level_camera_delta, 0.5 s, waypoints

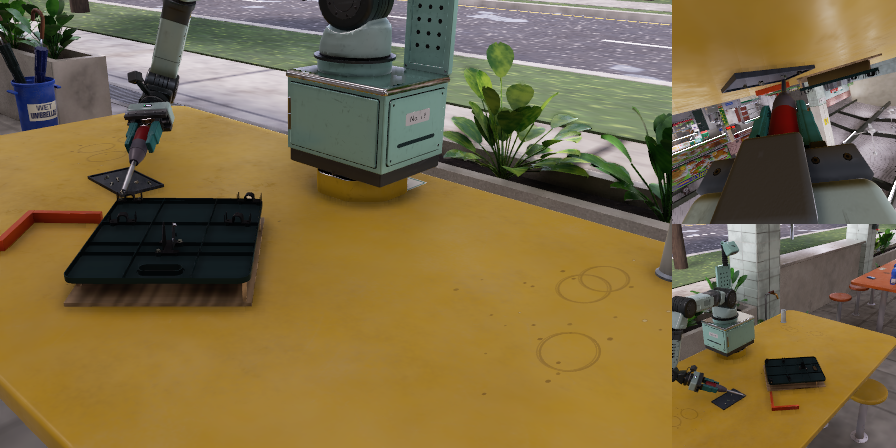R -412 415 1388, -1 39 -92, 99 -10 -6, 35. Camera 479, 1 39 92, 100 -2 0

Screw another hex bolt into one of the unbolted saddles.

R501489524503500501490
